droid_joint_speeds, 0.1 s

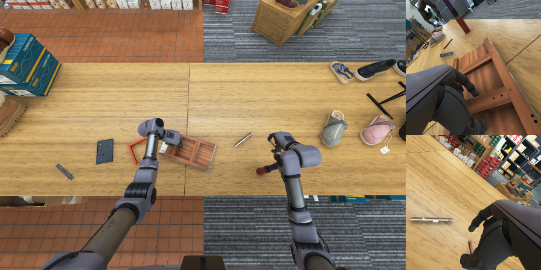R joints -8 21 117 16 -70 10, 440 -350 931, 0 1 -100, 100 0 0, 26, tips 15 18 124, 23 75 126, 5 44 74, -11 40 66, -27 38 59. L joints 23 0 62 38 -89 -97, 482 162 791, 0 -3 -100, 9 100 -3, 27, tips 15 -17 124, 23 -74 125, 5 -43 74, -11 -40 66, -27 -38 59. Torso joints 558. Base. Head 0 69. Camera 216 0 1645, 36 0 -93, 0 -100 0

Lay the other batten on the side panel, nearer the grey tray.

[0.00, -0.01, 0.00, -0.01, 0.00, -0.01, 0.73, 0.000, 0.000, 0.000, 0.000, 0.000, 0.000, 0.000, 0.000, 0.000, 0.000, 0.000, 0.000, 0.000, 0.000, 0.000, -0.18, -0.04, 0.34, -0.11, 0.02, -0.09, 0.73, 0.000, 0.000, 0.000, 0.000, 0.000, 0.000, 0.000, 0.000, 0.000, 0.000, 0.000, 0.000, 0.000, 0.000, 0.000, 0.001, 0.000, 0.000, 0.00, 0.00, 0.00]
